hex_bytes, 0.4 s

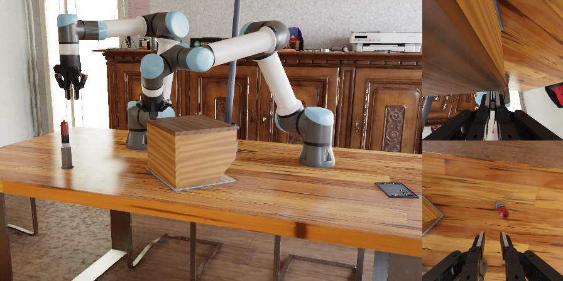R -541 189 1676, 0 100 0, -97 0 23, 27. L -221 258 1637, -10 68 72, -99 0 -13, 6. Camera 491, 0 22 98, 100 0 0

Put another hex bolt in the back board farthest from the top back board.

800800800800800800AE28047FF806800800800E11
